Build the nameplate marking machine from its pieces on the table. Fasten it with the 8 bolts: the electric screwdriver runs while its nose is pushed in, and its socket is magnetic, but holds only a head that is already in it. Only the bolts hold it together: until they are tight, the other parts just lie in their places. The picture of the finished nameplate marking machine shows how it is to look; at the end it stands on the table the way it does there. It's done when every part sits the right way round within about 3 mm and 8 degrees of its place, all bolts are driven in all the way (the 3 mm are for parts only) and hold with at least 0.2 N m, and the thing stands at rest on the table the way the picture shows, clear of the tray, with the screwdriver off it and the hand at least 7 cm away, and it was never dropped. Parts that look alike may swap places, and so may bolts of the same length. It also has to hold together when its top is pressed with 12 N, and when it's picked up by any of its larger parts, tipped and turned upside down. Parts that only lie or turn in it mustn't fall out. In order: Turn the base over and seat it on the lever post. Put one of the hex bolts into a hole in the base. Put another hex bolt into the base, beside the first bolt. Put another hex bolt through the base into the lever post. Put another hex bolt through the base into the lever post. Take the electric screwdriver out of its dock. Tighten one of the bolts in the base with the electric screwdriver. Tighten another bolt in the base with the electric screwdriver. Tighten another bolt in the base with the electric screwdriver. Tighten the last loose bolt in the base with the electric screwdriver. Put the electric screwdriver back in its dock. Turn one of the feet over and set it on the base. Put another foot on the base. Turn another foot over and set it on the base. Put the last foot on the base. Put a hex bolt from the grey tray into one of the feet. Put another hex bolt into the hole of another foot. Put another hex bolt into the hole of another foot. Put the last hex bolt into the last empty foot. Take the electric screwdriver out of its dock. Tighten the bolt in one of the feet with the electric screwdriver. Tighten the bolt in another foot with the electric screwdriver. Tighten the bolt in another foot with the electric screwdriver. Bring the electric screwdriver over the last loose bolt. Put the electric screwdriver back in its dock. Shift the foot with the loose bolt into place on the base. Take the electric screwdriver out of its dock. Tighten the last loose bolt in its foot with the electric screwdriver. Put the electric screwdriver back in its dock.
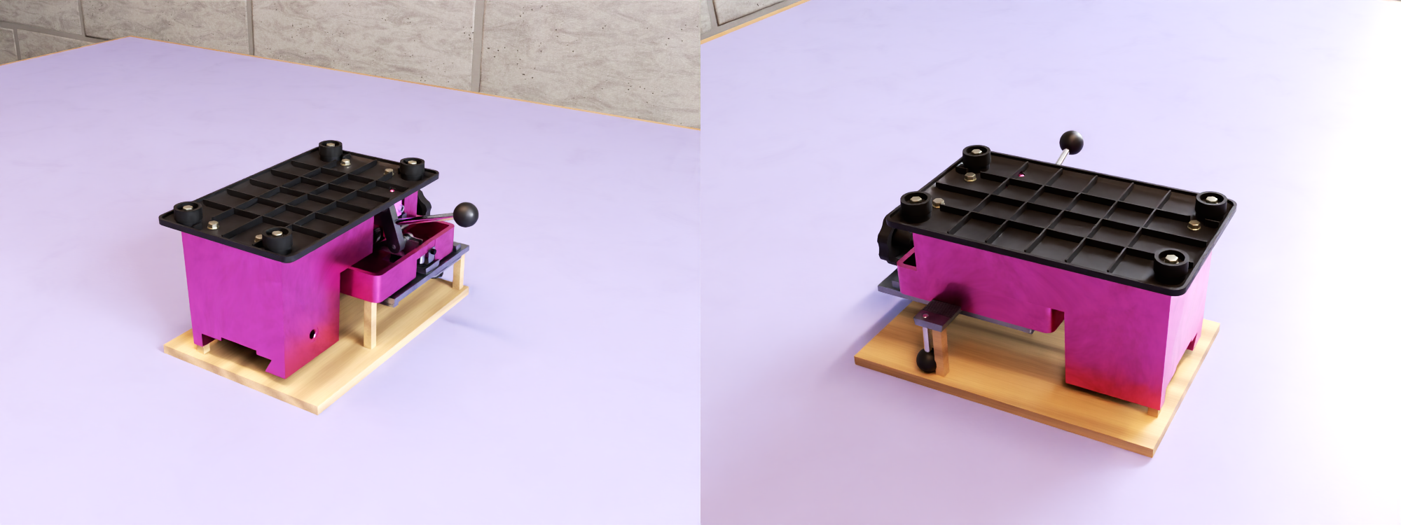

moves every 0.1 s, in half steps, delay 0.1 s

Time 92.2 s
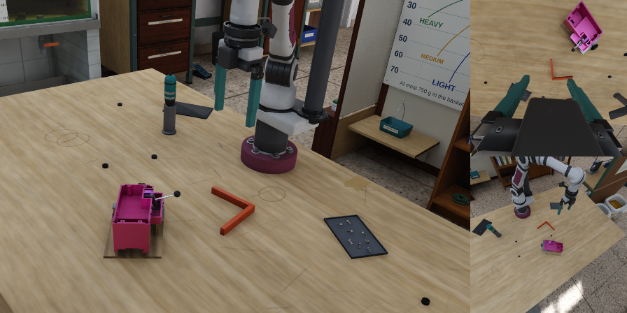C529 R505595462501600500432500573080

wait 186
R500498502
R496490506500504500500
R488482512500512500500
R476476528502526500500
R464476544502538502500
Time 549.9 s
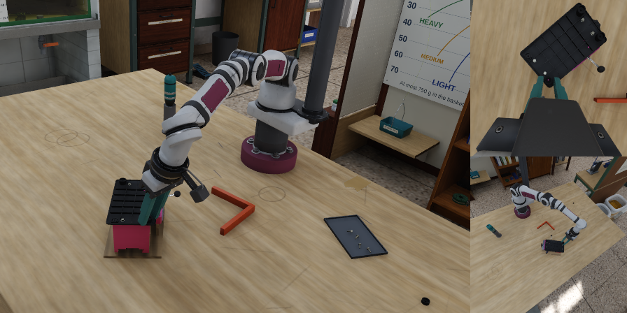C529 R465648444474594522564500577021

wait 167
R500492500
R500480500
R514470496500492500500
R540466492500478500500
R566468491500462500500
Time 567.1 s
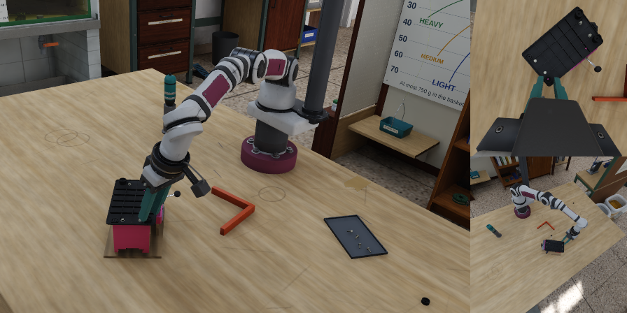C529 R466645444473594521563500578021

R588478489500452498500
R600488487502446498500
R606494485502444498500
R606500485502442498505
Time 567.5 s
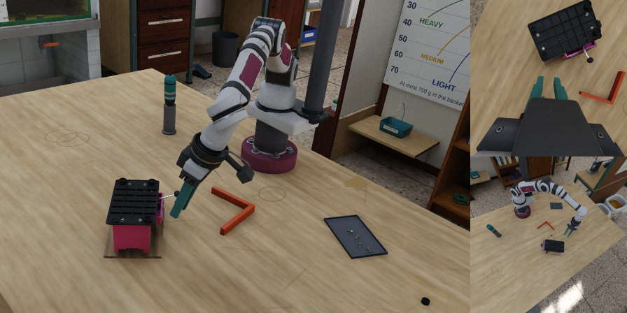C529 R483640441468594512534500594021

R606504487502444498500
R608506485502444498500
R608508485502444496500
R608508483500442496500
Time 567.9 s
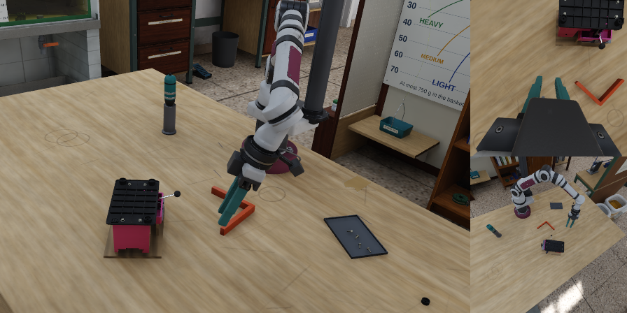C529 R506640438465594499493499600026

R606508483500442498500
R606512483502442498500
R606512485502442498500
R606514487500444496500
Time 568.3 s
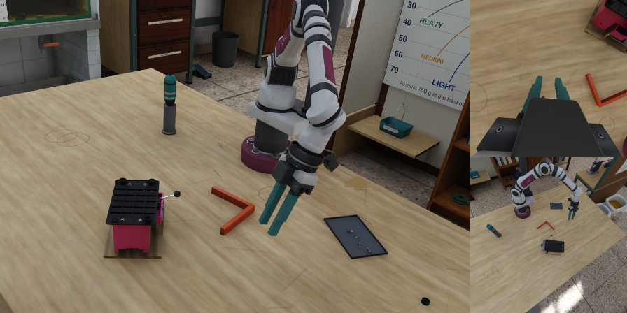C529 R529642434470594485452498588026

R606518485500444496500
R606520485502442498500
R604518483502442498500
R604516483500442498500
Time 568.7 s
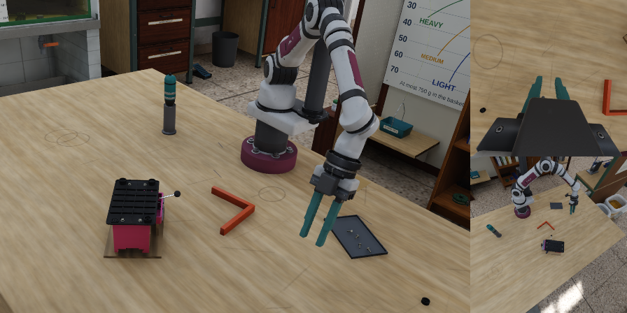C529 R551646431478595475421498561026

R608518481500442496500
R610520481500442496500
R610522483500442498500
R610526485500442498500
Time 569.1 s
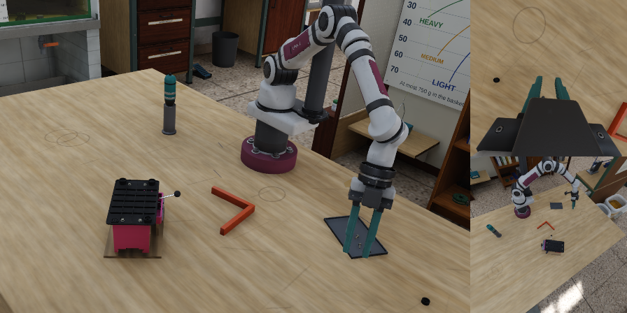C529 R573650428491595470403498523026

R608530485500442498500
R600532487500444496500
R592534489500448496500
R580534489500454498500
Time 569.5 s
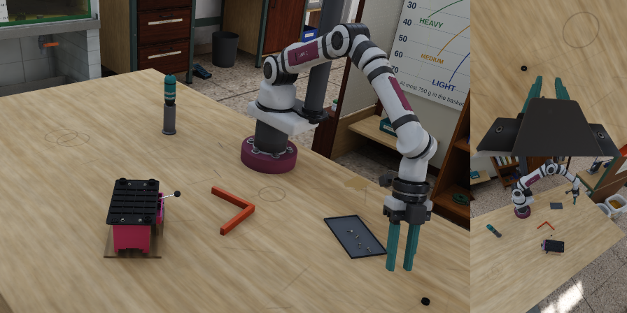C529 R596655425504595470402498482026

R564532489500464498500
R546528490500474498500
R528524492500484498500
R514520494498492498500
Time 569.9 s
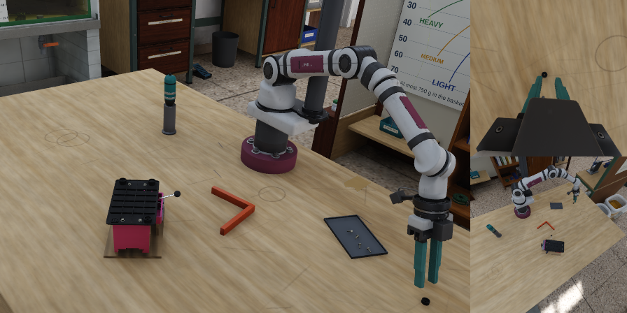C529 R610662423512595473410499456026

R508516496498496498500
R504510496
R500504498
hold
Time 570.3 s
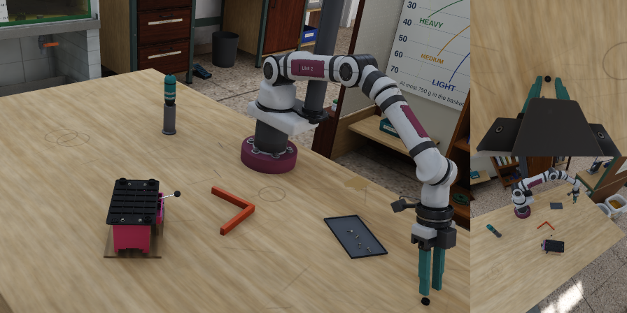C529 R612665423514595473412499453026

hold
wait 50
R500502500
R502512500
R502524500
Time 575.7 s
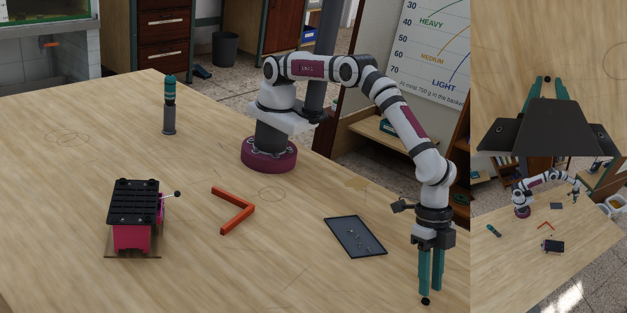C529 R612665422514595472412500453026

R502528500
R502528500
R500522500
R500514500
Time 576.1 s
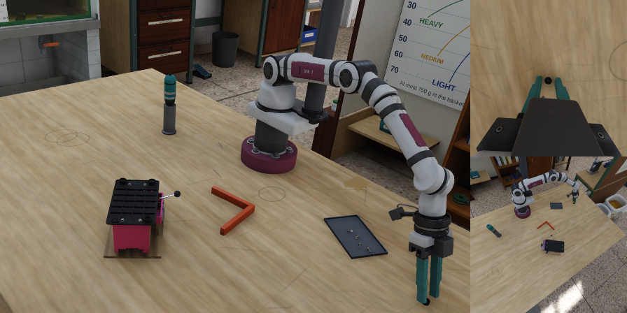C529 R612671422514595473412500453026

hold
hold
R500500500
R500500500500500500474
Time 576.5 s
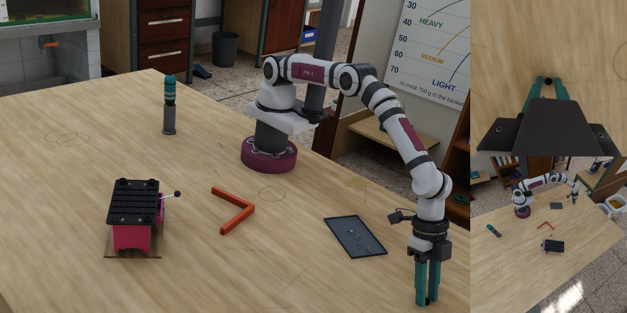C529 R612673422514595472412500453026

hold
hold
hold
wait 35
R500492500
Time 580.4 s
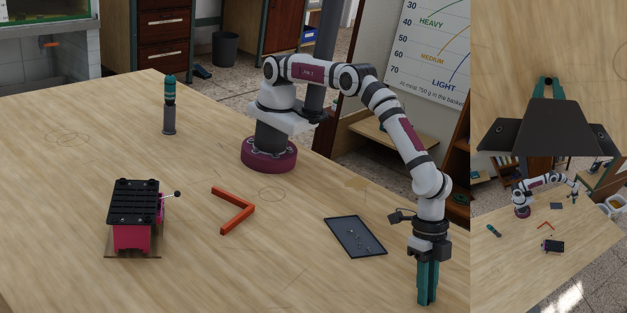C529 R612673422514595472412500453016

R500480500
R484466502
R462452504
R436446507
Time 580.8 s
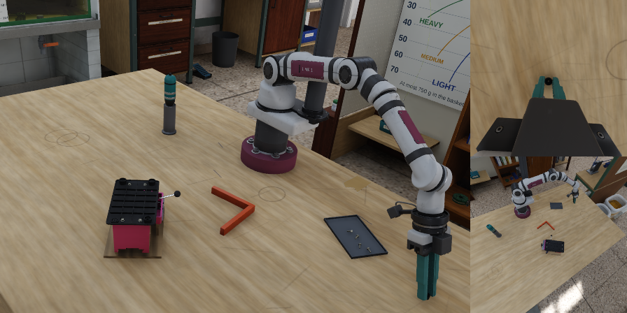C529 R610667423515595472412500453016

R414450513
R398458515
R392464513
R392468511
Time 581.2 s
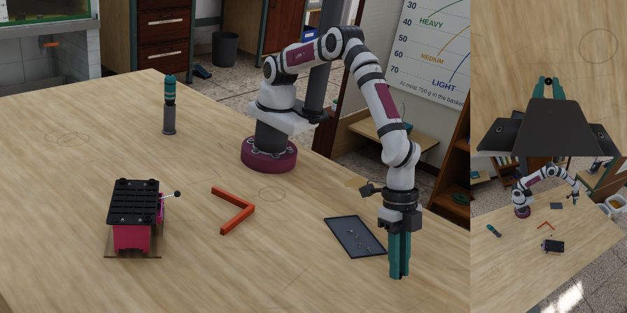C529 R591657425515595472412500453016

R394472511
R394476511
R392478511
R388480513
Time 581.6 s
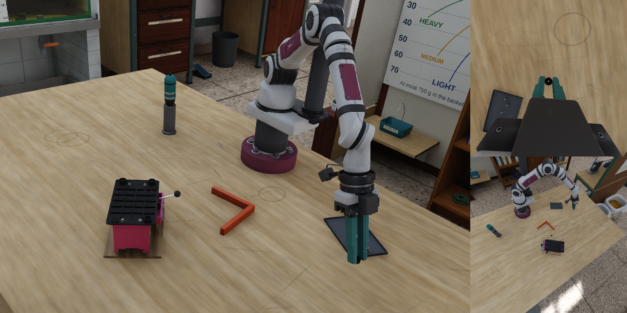C529 R569652428515595472412500452016

R388480513
R390480513
R388480511502502502500
R388480511
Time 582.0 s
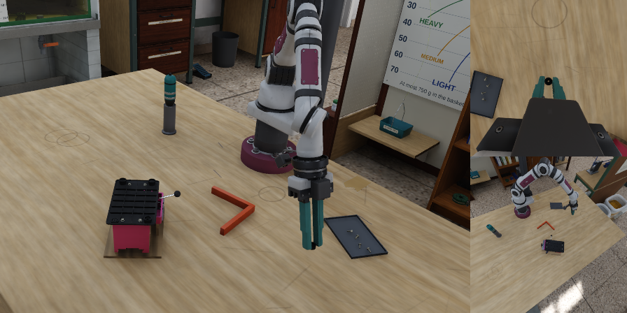C529 R546647431515595472412500453016

R390480511
R390484511
R388488509
R386490509
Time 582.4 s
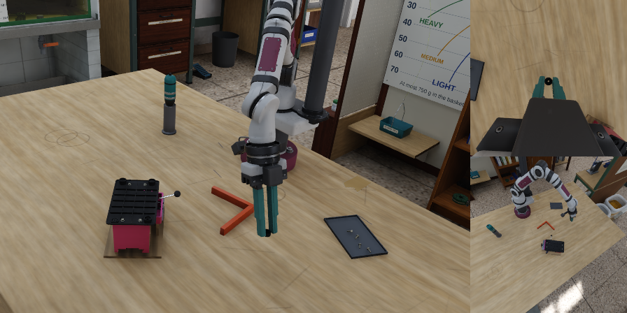C529 R523643433515595472412501453016

R386488511
R386490513
R386492511
R388494511
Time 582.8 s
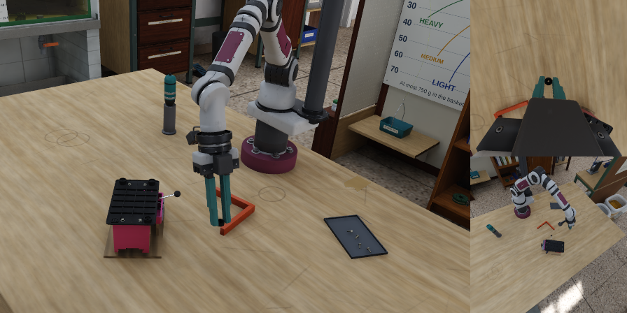C529 R500641436515595473412501453016

R390494511
R390496513
R388500513
R388504513500502502500
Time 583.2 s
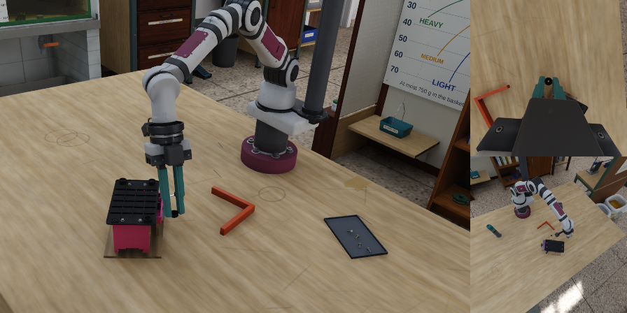C529 R477640438515595473412501453016

R390508511
R400512511
R418518509
R442522505
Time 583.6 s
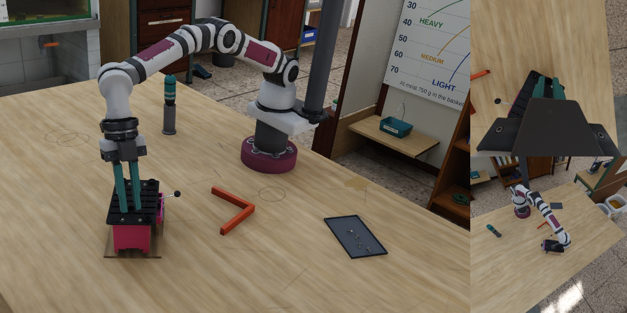C529 R455641441515595473412501453016

R464524504
R482520502
R492514500
R498510500
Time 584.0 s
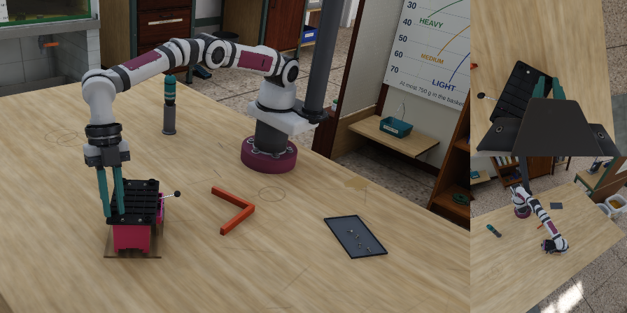C529 R449646442514595472411500453016

hold
hold
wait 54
R500504500
R500506500
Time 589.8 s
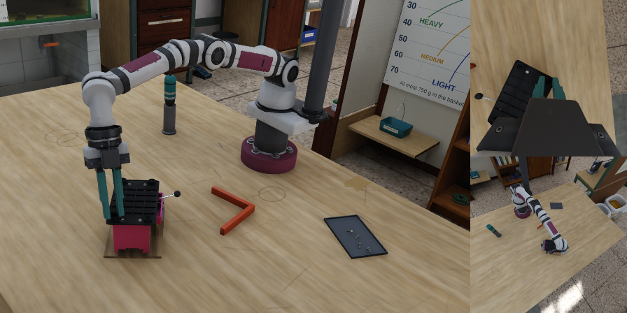C529 R449646442514595472411500454016

R500506500
hold
R500502502
R500502502
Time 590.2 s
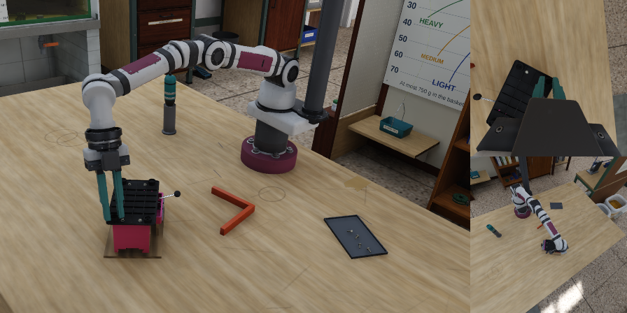C529 R449648442514595472411500454016

hold
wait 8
R502502500
hold
R502502500
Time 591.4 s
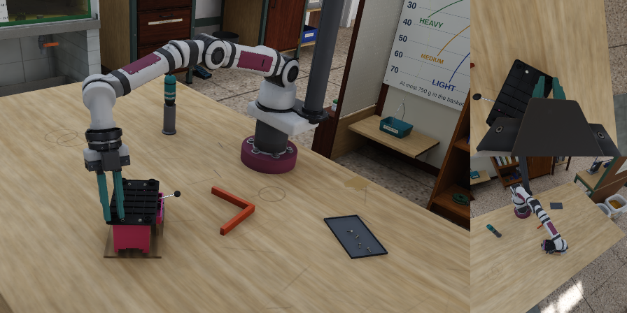C529 R449648442514595472411500454016

hold
R500502500
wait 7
R500500500500500500515
R500500500500500500505
hold
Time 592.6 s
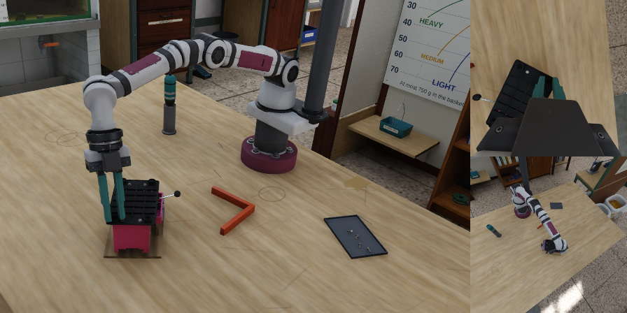C529 R449648442514595472411500454016

hold
hold
hold
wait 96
R500496500
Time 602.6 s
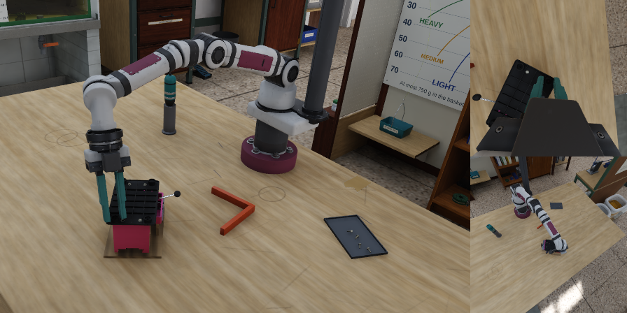C529 R449648442514595472411500454021

R500486500
R508476502
R530470506502504500500
R558470511504508500500
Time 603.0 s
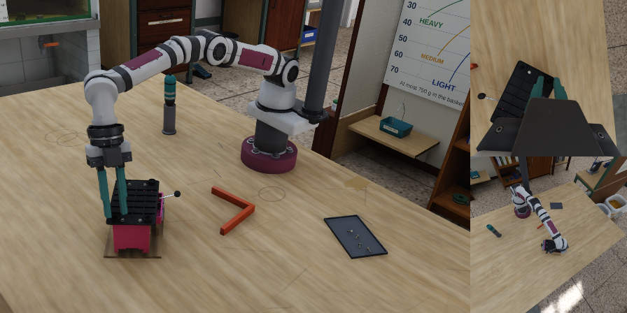C529 R450645442514595472411500454021

R582478517506512500500
R598488521508514500503
R608494523510516500500
R610498521510516500500
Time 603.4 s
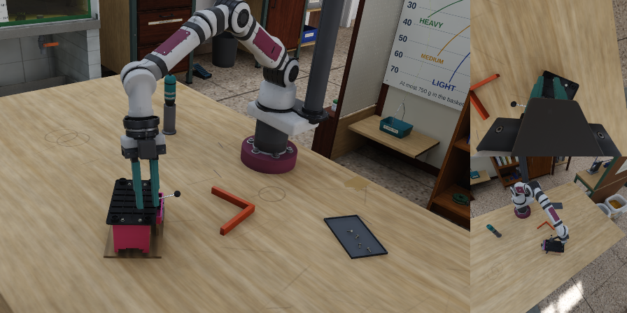C529 R468641446511596475407500463023

R612504519508514500500
R612508519508514498500
R614510519508516498500
R614510519510516498500
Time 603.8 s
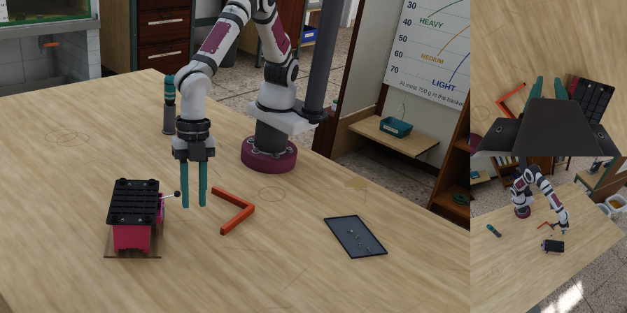C529 R491642450507597479403501474024

R612510519510514498500
R610510519508514498500
R610512519508516500500
R610516519508516498500
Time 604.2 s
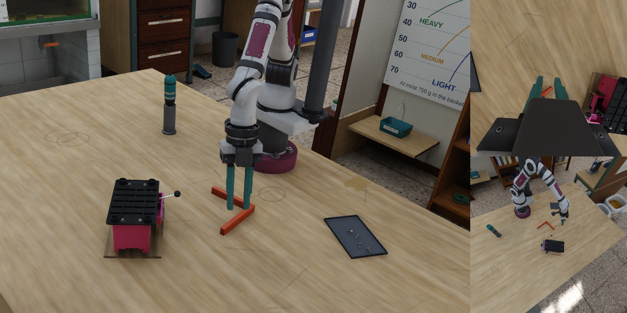C529 R515644453504599483401502485024

R610518519508516498500
R608520519508514498500
R610520519508514498500
R610520519508516498500
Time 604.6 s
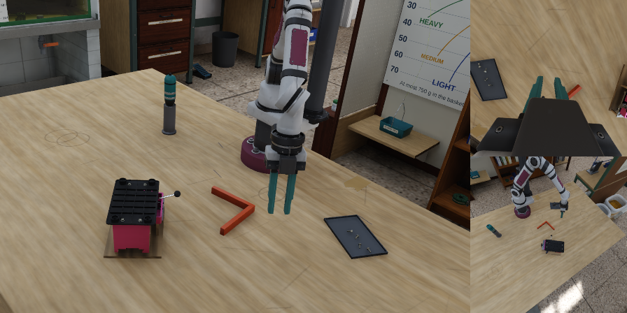C529 R537648457502599489400501497024

R608524519508516498500
R606528519508516498500
R606530519508514498500
R606534519506514498500
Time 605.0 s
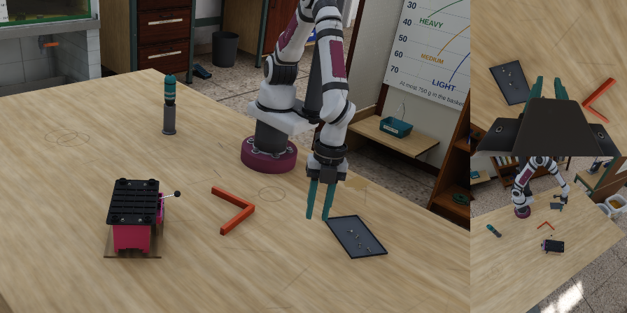C529 R559653461500600494400500509024

R604540519506514498500
R596542517506514498500
R576540515506512498500
R556538511504508496500
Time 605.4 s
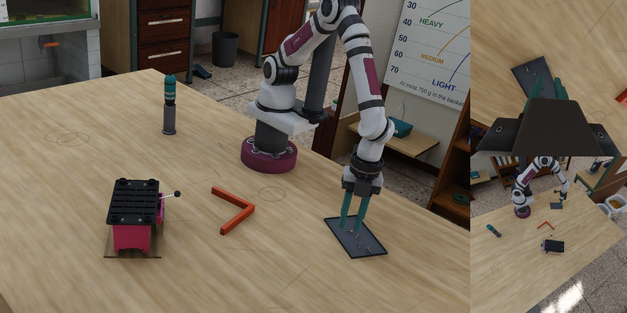C529 R580661465499600498402499519024

R538532506502504496500
R524526504
R512520500500502498500
R506514498
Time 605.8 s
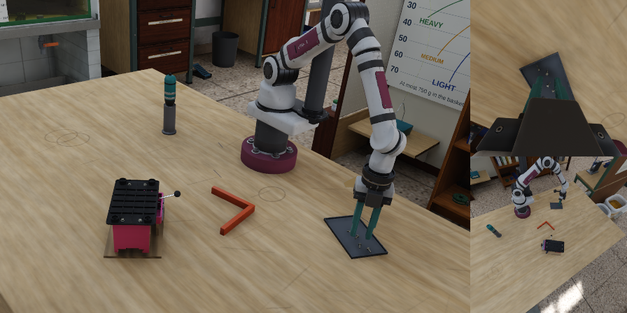C529 R587667466500600500402500522024

hold
hold
hold
R500500500
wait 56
R500502500500500500487
R500504500
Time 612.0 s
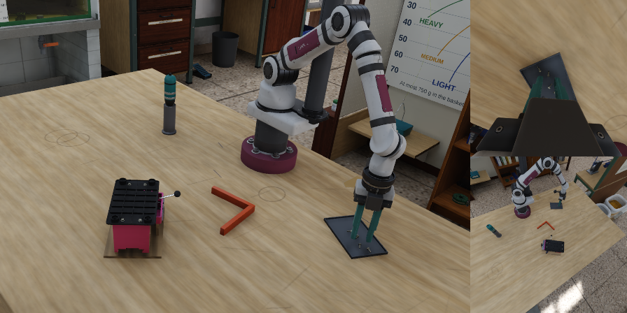C529 R587669466500600500403500522024

R502506500
R502508500
R502510500
R500510500
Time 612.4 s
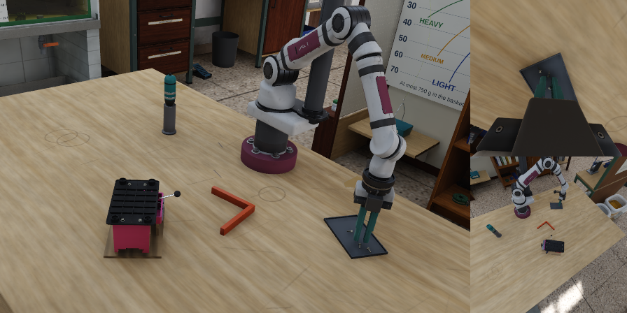C529 R587670466500600500403500522011

R500508500
R500506500
R500506500
R498506500
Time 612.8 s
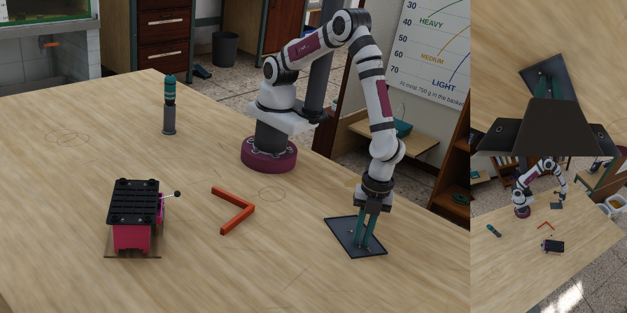C529 R587672466500600500403500522011

R498504500
R500504502
R500504502500500500489
R500502500
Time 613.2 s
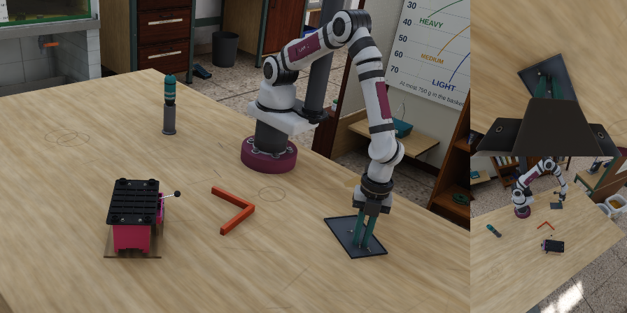C529 R587673466500600500403500522011

hold
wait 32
R500500500
R500490500
R498478500
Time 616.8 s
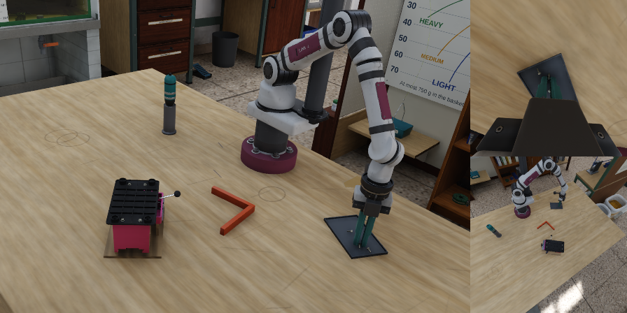C529 R587673466500600500403500522006

R484460498506496504500
R464444494512490508500
R438440487520482512500
R418444483526476516500
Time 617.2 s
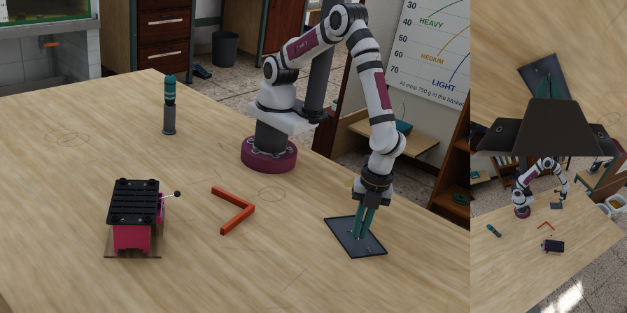C529 R584665465498600503402498519006

R408450481528472518500
R402456479530470520500
R396462479532470522500
R392464481532470522500
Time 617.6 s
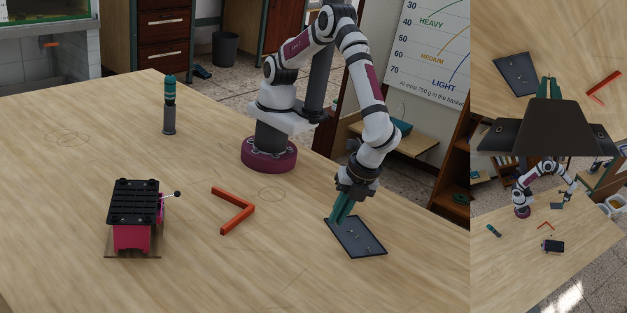C529 R565654462485597521401486498006

R390466481532470522500
R390468481532468522500
R390472481532468522500
R390474481532468522500
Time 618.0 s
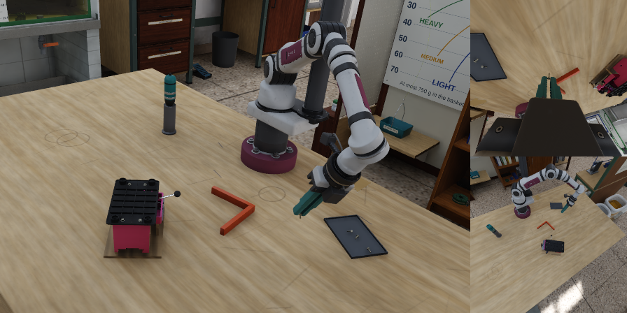C529 R543646458466587537407476472006

R390476483534468522500
R390478483534466522500
R388478481532466522500
R390480479532466522500
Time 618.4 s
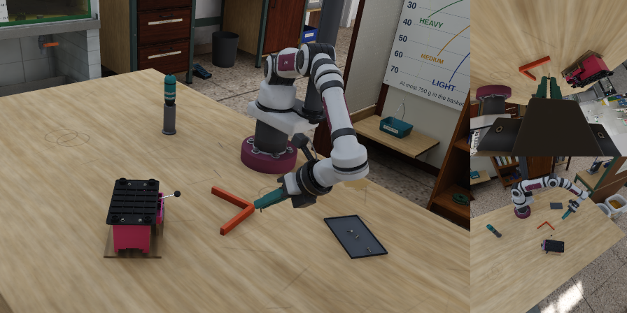C529 R520641454446571546420474446006

R392484479534466522500
R394486479534466522500
R392486479532466522500
R390488477532466520500
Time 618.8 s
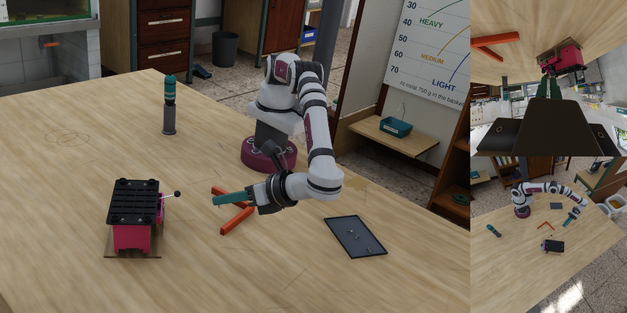C529 R497638450427551545439480424006

R394494477532466520500
R402504477532468520500
R416510481526472516500
R432516485520478512500
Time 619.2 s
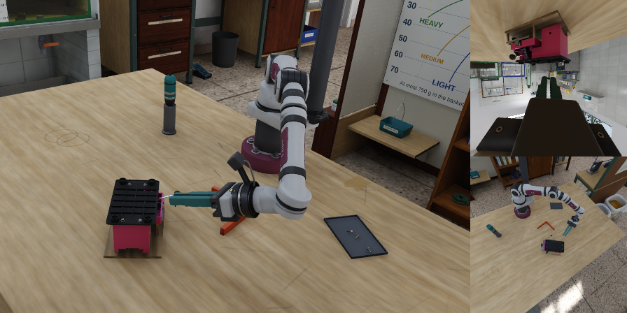C529 R475637446412530536460492409006

R454520490514484508500
R474524496
R490520498502496502500
R496514500
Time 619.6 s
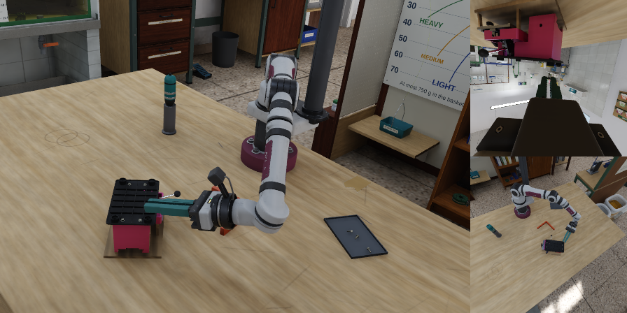C529 R465640444407521529470500405006

R500508500
R500504500
hold
hold
